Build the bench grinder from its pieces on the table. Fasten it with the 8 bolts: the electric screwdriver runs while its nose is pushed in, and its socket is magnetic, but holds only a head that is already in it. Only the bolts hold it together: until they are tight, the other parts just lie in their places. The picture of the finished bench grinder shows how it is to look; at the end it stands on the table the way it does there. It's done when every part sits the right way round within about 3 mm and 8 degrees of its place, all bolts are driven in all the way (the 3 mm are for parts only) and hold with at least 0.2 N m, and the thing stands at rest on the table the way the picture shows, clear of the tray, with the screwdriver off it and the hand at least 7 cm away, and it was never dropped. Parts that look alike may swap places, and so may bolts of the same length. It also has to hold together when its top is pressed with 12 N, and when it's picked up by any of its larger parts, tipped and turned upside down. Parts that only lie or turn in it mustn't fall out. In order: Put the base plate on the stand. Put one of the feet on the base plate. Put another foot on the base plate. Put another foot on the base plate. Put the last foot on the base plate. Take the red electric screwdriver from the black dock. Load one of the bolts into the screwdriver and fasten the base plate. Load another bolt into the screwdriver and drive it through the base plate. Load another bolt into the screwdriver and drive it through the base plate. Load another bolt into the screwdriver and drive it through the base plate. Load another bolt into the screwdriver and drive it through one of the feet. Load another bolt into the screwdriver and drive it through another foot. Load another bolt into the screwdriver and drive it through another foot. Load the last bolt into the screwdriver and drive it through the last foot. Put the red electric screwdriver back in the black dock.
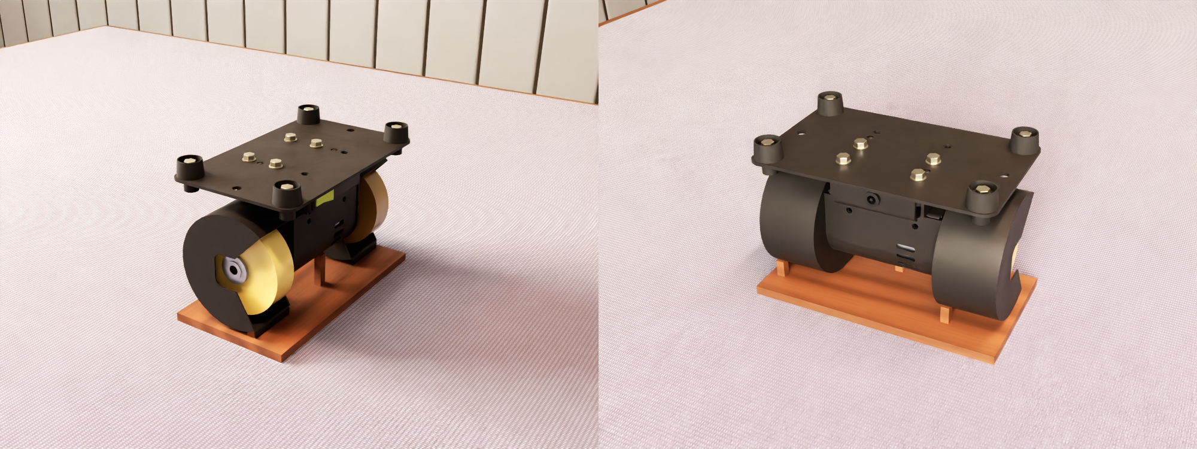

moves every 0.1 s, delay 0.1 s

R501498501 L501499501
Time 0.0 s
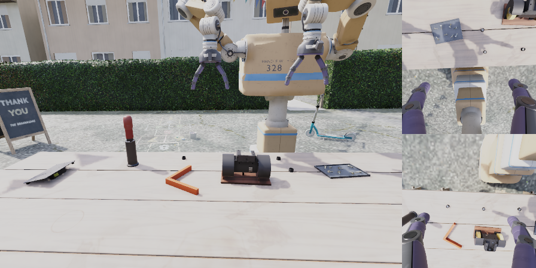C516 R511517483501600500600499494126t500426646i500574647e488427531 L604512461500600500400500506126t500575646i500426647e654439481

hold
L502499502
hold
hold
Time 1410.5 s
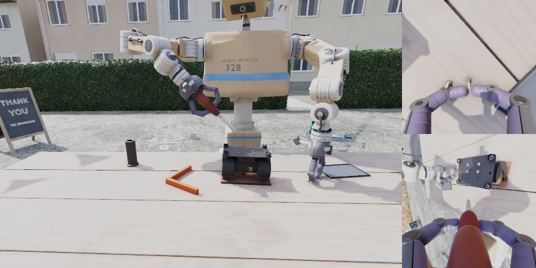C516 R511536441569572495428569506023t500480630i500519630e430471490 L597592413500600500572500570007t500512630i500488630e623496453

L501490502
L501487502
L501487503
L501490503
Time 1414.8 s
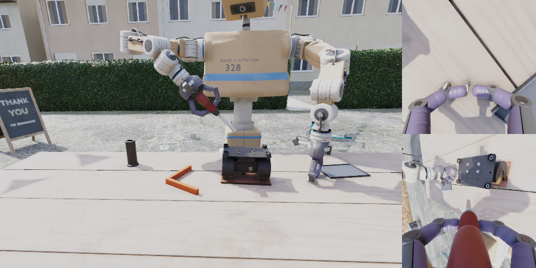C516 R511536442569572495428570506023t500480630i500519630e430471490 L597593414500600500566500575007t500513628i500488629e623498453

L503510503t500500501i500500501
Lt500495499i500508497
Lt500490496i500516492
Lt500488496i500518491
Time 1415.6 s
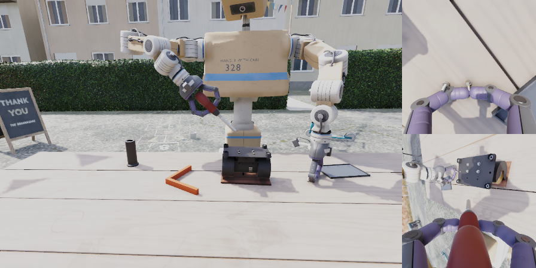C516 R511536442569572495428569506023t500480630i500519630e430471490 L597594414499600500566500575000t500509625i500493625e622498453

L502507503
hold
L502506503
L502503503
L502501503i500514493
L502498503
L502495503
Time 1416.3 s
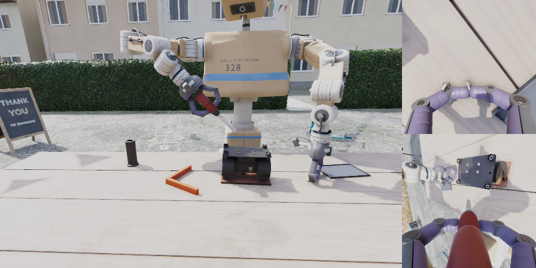C516 R511536441569572495428569506023t500480630i500519630e430471490 L597594414499600500566500575000t500508626i500493627e623498453

L501493502t500489495i500517490
L500489502i500518489
L501481502i500518488
L501480502t500489493i500518487
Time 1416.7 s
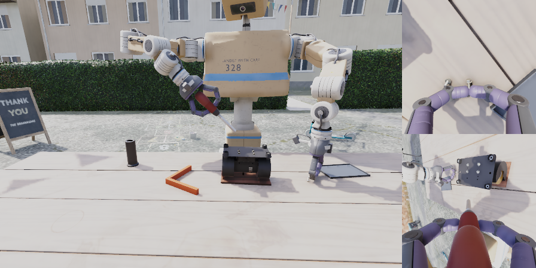C516 R511536441569572495428569506023t500480630i500519630e430471490 L597589414500600500566500575000t500508628i500493629e626495452

L501487502t500489492i500518486
hold
hold
hold
hold
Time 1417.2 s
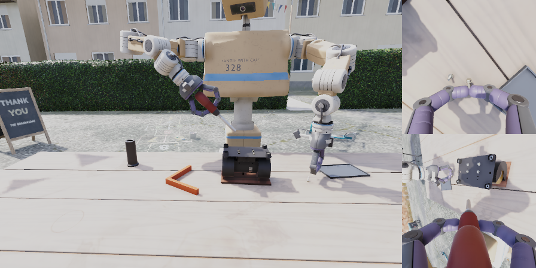C516 R512536441569572495428569506023t500480630i500519630e430471490 L597586414500600501566500575000t500508628i500493629e627494452

hold
hold
hold
hold
hold
hold
hold
hold
hold
Ri500478487
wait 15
R504498501 L501497502
R509498500 L501496502501499501500
R517499499 L501493504502498503500
R524500498 L501490505503496505500
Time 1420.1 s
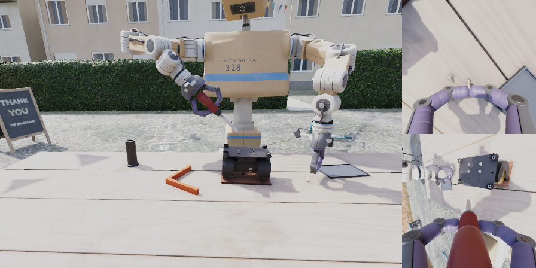C516 R515536441569572495428570506023t500480630i500519630e432472488 L597585414498600502565500576000t500508628i500493629e628493452

R533501498 L503489507505494508500
R539501498 L504489510508492511500
R542501498 L505491512509490512500
R544502498 L505493515510489513500
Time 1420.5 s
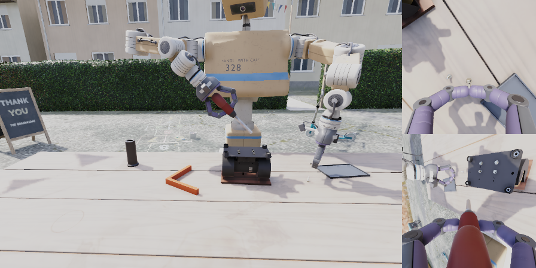C516 R531538439569572495428569506023t500480630i500519630e441473479 L598581417483598511555500584000t500508628i500493629e636493452

R544504499 L504494517510490514500
R544506498 L504495517510490515500
R543507499 L505496517510489514500
R544506500 L505497518510489514500e521508509
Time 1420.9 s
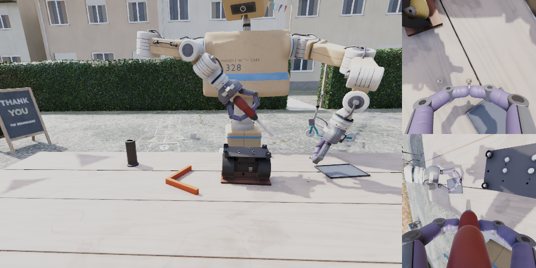C516 R551541437569572495428569506023t500480630i500519630e455477469 L599579424460589521541497591000t500508628i500493629e647496456

R541508500 L504498518510489514500
R539512499 L504498517510489514500
R534515499 L503499516509490513500
R528516499 L502498514507492512500
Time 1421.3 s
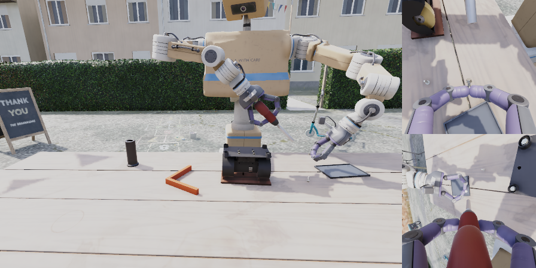C516 R568547436569572495428569506023t500480630i500519630e471481464 L601579430440576525527490596000t500508628i500493629e656501461

R522514500 L501498511505494509500
R516512499 L499498509504496505500i500518485
R510509499
R505505500 L499498503501500501500t500489493
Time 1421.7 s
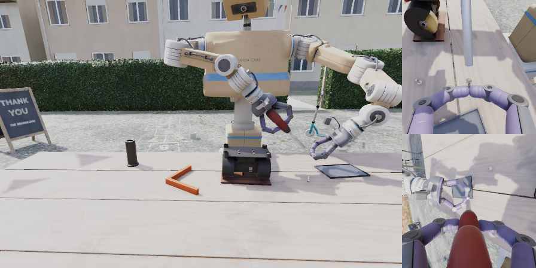C516 R576553435569572495428569506023t500480630i500519630e479485463 L601579433432569525522486597000t500508628i500493629e659504463

R502502501
hold
hold
hold
hold
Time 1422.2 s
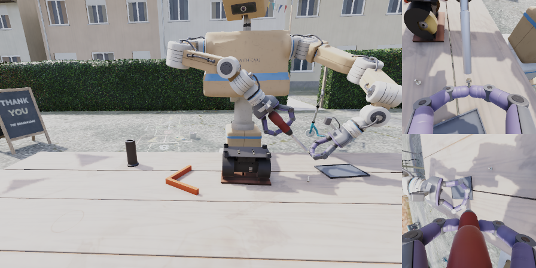C516 R577554435569572495428569506023t500480630i500519630e480486463 L601579433432569526522486596000t500507628i500493629e658504463

Li500519485
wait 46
Li500519484
hold
hold
hold
hold
R500499502
R502500502
R504501502
R503501502
R501500501
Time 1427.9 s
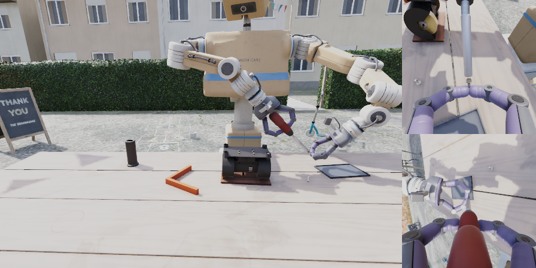C516 R579555435569572495428569506023t500480630i500519630e482487463 L601579433432569526522486596000t500507628i500493629e658504463

hold
R500499501499499500500
R500499501495496500500
R500498501495496500500
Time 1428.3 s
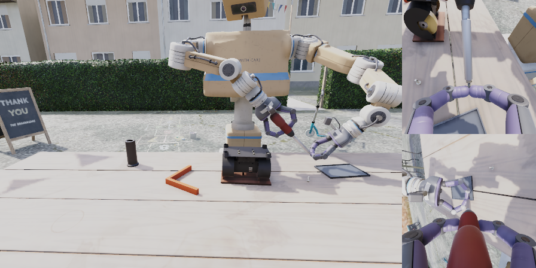C516 R579556435569572495428569505023t500480630i500519630e483487463 L601579433432569526522486596000t500507628i500493629e658504463

R499498501501501500500
R498498502506506500500
R498498502507507500500
R499498501506506500500i500478486
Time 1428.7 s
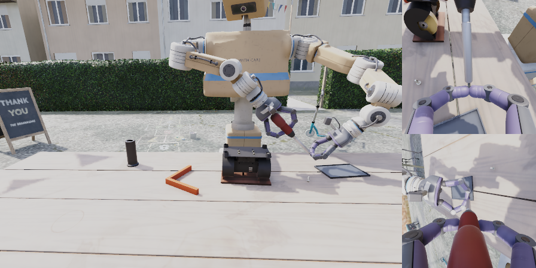C516 R579556435569572494428569508023t500480630i500519630e483488463 L601579433432569526522486596000t500507628i500493629e658504463

R499498501502502500500
R499498502498498500500
R498497502496496500500
R498497501496496500500
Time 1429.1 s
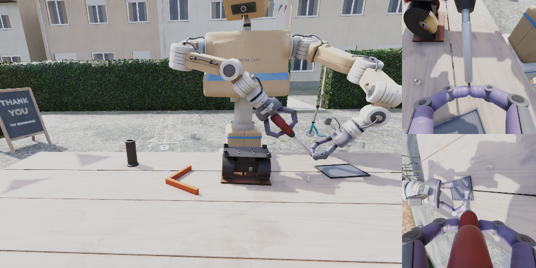C516 R580556435569572495429569510023t500480630i500519630e483488463 L601579433432569526522486596000t500507628i500493629e658504463

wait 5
Lt500490494
hold
hold
R499498502
hold
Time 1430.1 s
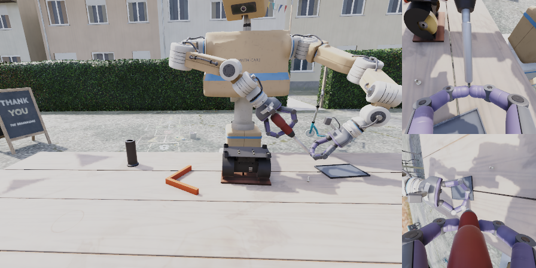C516 R580556435569572495428569507023t500480630i500519630e483487463 L601579433432569526522486596000t500508628i500493629e658504463

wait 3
Lt500495497i500511493
Lt500500499i500501500
Lt500502500i500498500
Lt500504500i500495500
Lt500505500i500494500
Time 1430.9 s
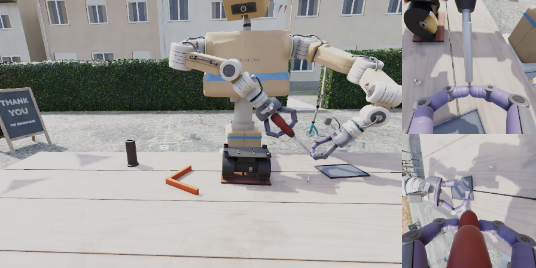C516 R580556435569572495428569507023t500480630i500519630e483487463 L601579433432569526522486596001t500510628i500492629e658504463

hold
Lt500503501i500496501
hold
Li500498501
Lt500501501
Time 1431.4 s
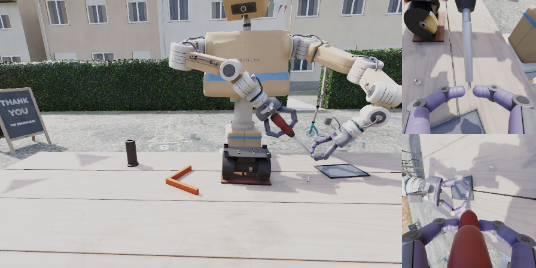C516 R580556435569572495428569507023t500480630i500519630e483487463 L601579433432569526522486596012t500515630i500486630e658504463

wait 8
R498497502
R497496502
R494493501e497493499
R490490501
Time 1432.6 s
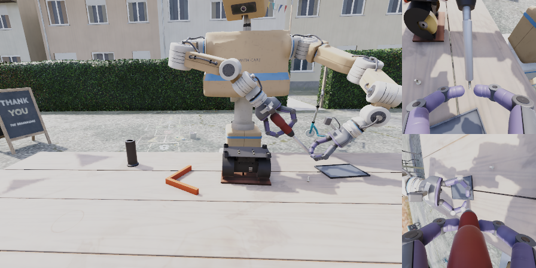C516 R578555436569572495428569507023t500480630i500519630e482486463 L601579433432569526522486596012t500515630i500486630e658504463

R488488502
R488486503
R490488502
R493492502
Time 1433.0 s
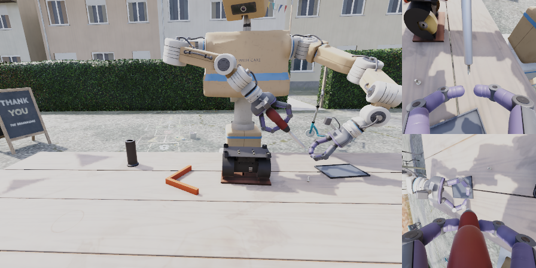C516 R574550436569572494428569507023t500480630i500519630e477483463 L601579433432569526522486596012t500515630i500486630e658504463

R496495502
R498496501
hold
hold
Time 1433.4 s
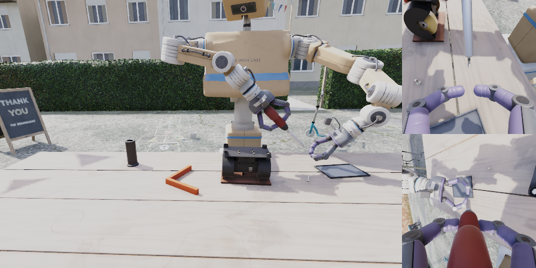C516 R573549436569572495428569507023t500480630i500519630e476482463 L601579433432569526522486596012t500515630i500486630e658504463

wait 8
B500505500
B500515500
B500521500
B500518500
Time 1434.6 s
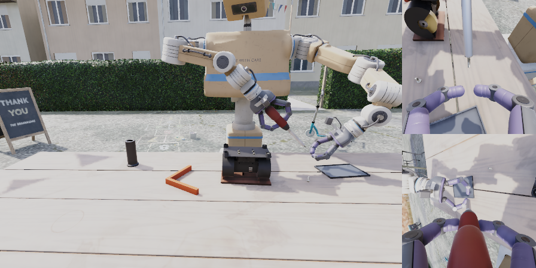C516 R577549436569572495429570507023t500480630i500519630e481482463 L605578433432569526522486596012t500515630i500486630e664504463

hold
hold
L494497503
hold
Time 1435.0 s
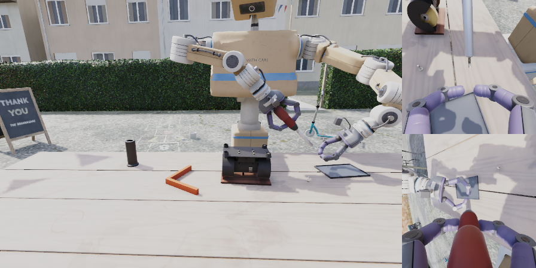C516 R580549435569572495428569507023t500480630i500519630e483482462 L608579432432569526522486596012t500515630i500486630e666504462

hold
hold
hold
R498498501
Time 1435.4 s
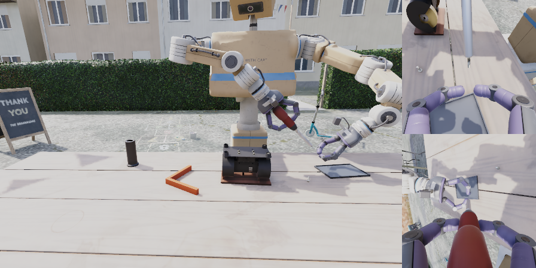C516 R581549436569572495428569507023t500480630i500519630e483482462 L609579432432569526522486596012t500515630i500486630e666504463

hold
hold
hold
hold
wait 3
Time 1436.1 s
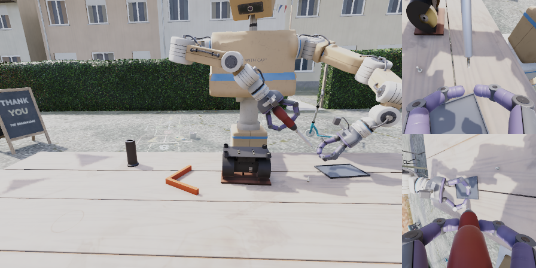C516 R581549435569572495428569507023t500480630i500519630e483482462 L609579432432569526522486596012t500515630i500486630e666504463

hold
hold
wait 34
R497496501500500501500
R493493501500500502500
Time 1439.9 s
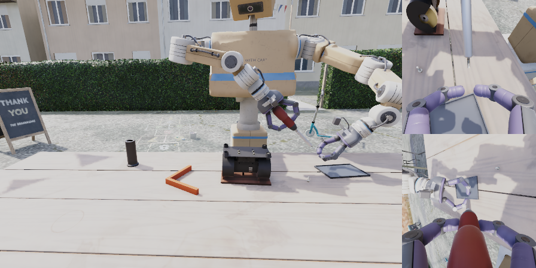C516 R581549435569572495428569507023t500480630i500519630e483482462 L609579432432569526522486596012t500515630i500486630e666504463

R487488501500500504500
R478483500500500508500
R470478497501500511500
R464475497501500514500
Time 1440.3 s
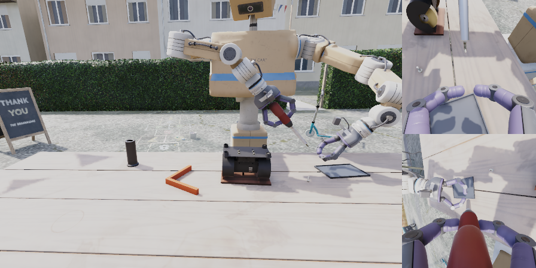C516 R573544435562578495422563507023t500480630i500519630e480473463 L609579432432569526522486596012t500515630i500486630e666504463

R460473496501500515500
R461473496502500516500
R461474496502500516500
R461474496501499516500
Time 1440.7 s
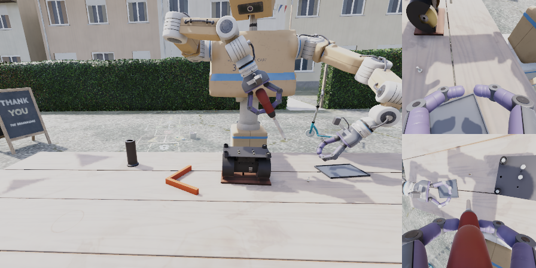C516 R556534433544590496411544508023t500480630i500519630e480457465 L609579432432569526522486596012t500515630i500486630e666504463

R459474495501499516500
R459477496501500517500
R460482496501500516500
R460488496501500516500
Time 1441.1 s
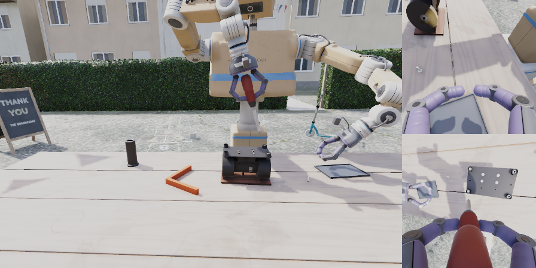C516 R538524431522598498403522508023t500480630i500519630e483445469 L609579432432569526522486596012t500515630i500486630e666504463

R464497498501500515500
R469506499501500513500e515492502
R479513500501500509500
R487515500500500506500
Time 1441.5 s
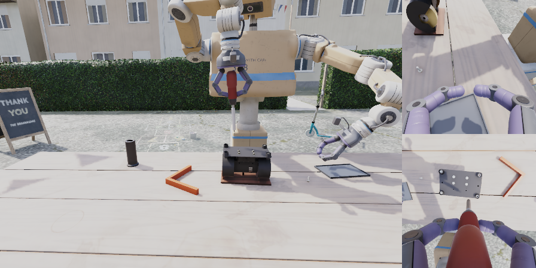C516 R524525430502600500400502509023t500480630i500519630e487442470 L609579432432569526522486596012t500515630i500486630e666504462

R494513500500500503500
R497509502t500514492
R498505503
hold
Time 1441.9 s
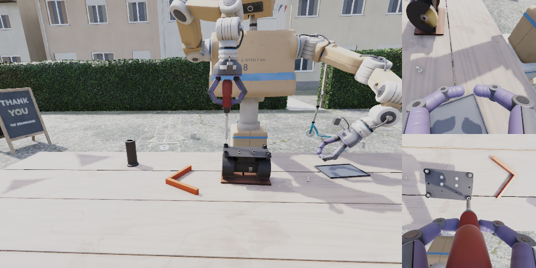C516 R522531429498600501400498508023t500480630i500519630e487444469 L609579432432569526522486596012t500515630i500486630e666504463

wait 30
Ri500478487
hold
hold
hold
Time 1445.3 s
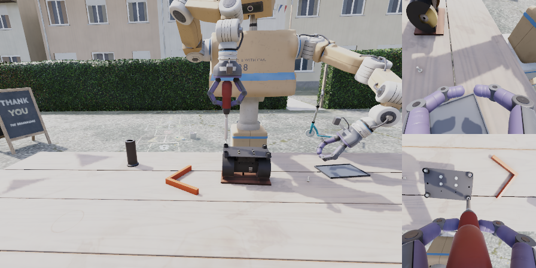C516 R522531429498600501400498508023t500480630i500519630e487444469 L609579432432569526522486596012t500515630i500486630e666504463

hold
hold
hold
hold
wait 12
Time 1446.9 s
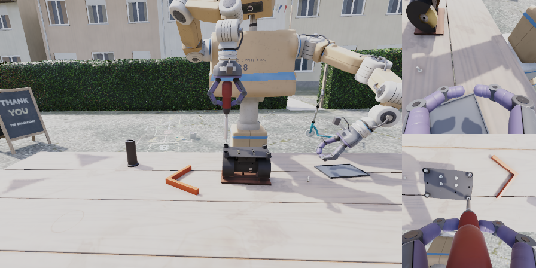C516 R522531429498600501400498508023t500480630i500519630e487444469 L609579432432569526522486596012t500515630i500486630e666504463

hold
hold
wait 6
R499501501
R499504501
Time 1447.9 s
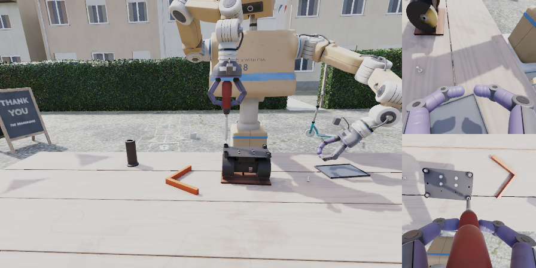C516 R522531429498600501400498508023t500480630i500519630e487445469 L609579432432569526522486596012t500515630i500486630e666504463

R498504501
R498502501
R499501502
R499500502
